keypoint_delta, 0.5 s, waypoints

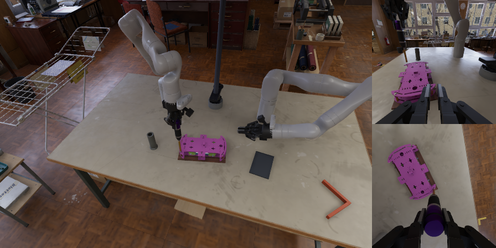R -98 683 716, 0 100 0, -56 0 -83, 31. L 234 820 777, -91 23 34, 35 1 94, 13. Camera 1712, -6 69 72, 100 8 0

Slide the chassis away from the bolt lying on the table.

R486461533493500485506500517 L442470477551554538532553538
